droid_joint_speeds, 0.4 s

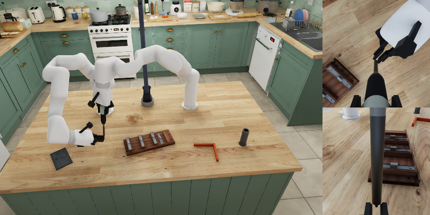R joints -26 31 8 111 41 88 -148, 475 -289 106, -31 84 -45, 94 34 -1, 9. L joints 52 41 4 48 1 81 25, 457 -233 306, 5 -17 -98, -49 -86 12, 34. Camera 1444 44 1028, -80 4 -60, 7 100 -3

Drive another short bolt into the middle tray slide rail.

[0.00, 0.01, 0.00, -0.01, -0.01, 0.01, 0.00, 0.90, 0.00, 0.01, 0.00, -0.03, 0.00, 0.02, 0.00, 1.00]
